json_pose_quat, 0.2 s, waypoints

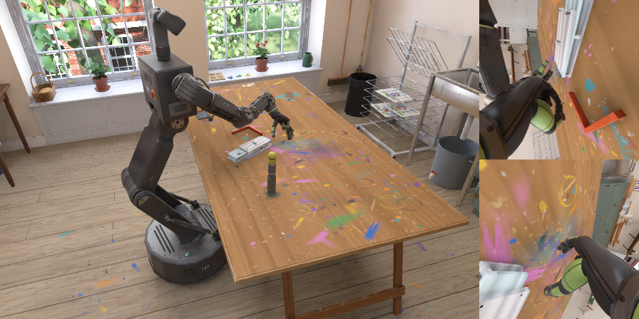R 557 -185 60, -39 -62 -68, 92 -23 -31, 86, tips 15 -4 124, 24 97 125, 7 98 125, -10 40 66, -21 39 59. L 452 28 85, 71 14 -69, -18 98 1, 0, tips 18 -41 106, 19 -53 107, 7 -44 68, -10 -41 60, -21 -40 55. Base. Camera -438 -1491 980, 41 73 -55, 86 -50 -3
{"right": {"position": [0.557, -0.185, 0.060], "rotation": [0.114, 0.686, 0.609, -0.382], "gripper": 0.086, "thumb": [0.015, -0.004, 0.124], "index": [0.024, 0.097, 0.125], "middle": [0.007, 0.098, 0.125], "ring": [-0.010, 0.040, 0.066], "little": [-0.021, 0.039, 0.059]}, "left": {"position": [0.452, 0.028, 0.085], "rotation": [0.390, -0.082, 0.916, 0.043], "gripper": 0.000, "thumb": [0.018, -0.041, 0.106], "index": [0.019, -0.053, 0.107], "middle": [0.007, -0.044, 0.068], "ring": [-0.010, -0.041, 0.060], "little": [-0.021, -0.040, 0.055]}, "base": [0.000, 0.000, 0.000]}

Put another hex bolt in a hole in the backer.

{"left": {"position": [0.462, -0.019, 0.086], "rotation": [0.491, -0.091, 0.864, 0.067], "thumb": [0.018, -0.041, 0.105], "index": [0.019, -0.052, 0.106], "middle": [0.007, -0.044, 0.067]}}
